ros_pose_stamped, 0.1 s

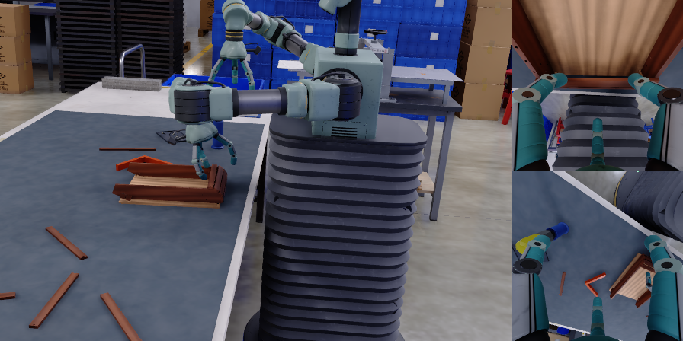R 372 -290 268, 0 0 -100, 0 100 0, 142, tips 0 -82 147, 71 41 147, -71 41 147. L 382 44 85, -37 -2 -93, 53 -83 -19, 100, tips 0 58 146, 50 -29 147, -50 -29 147. Base. Camera 162 1674 652, 5 -94 -33, -100 -8 5
right_pose: {position: {x: 0.3721, y: -0.2905, z: 0.2677}, orientation: {x: 0.001, y: 1.000, z: 0.000, w: 0.001}}
right_gripper: {position: 0.1421}
right_thumb: {thumb_x: 0.0000, thumb_y: -0.0818, thumb_z: 0.1467}
right_index: {index_x: 0.0707, index_y: 0.0407, index_z: 0.1467}
right_middle: {middle_x: -0.0708, middle_y: 0.0407, middle_z: 0.1467}
left_pose: {position: {x: 0.3819, y: 0.0436, z: 0.0850}, orientation: {x: -0.938, y: -0.292, z: 0.184, w: 0.044}}
left_gripper: {position: 0.0999}
left_thumb: {thumb_x: 0.0000, thumb_y: 0.0580, thumb_z: 0.1463}
left_index: {index_x: 0.0502, index_y: -0.0290, index_z: 0.1469}
left_middle: {middle_x: -0.0502, middle_y: -0.0289, middle_z: 0.1468}
base: {forward: 0.0000, left: 0.0000, turn_left: 0.000}

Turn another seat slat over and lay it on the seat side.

right_pose: {position: {x: 0.3720, y: -0.2906, z: 0.2677}, orientation: {x: 0.000, y: 1.000, z: 0.001, w: 0.000}}
left_pose: {position: {x: 0.3817, y: 0.0432, z: 0.1048}, orientation: {x: -0.940, y: -0.293, z: 0.172, w: 0.043}}
left_gripper: {position: 0.0961}
left_thumb: {thumb_x: 0.0000, thumb_y: 0.0534, thumb_z: 0.1473}
left_index: {index_x: 0.0477, index_y: -0.0280, index_z: 0.1469}
left_middle: {middle_x: -0.0477, middle_y: -0.0279, middle_z: 0.1469}
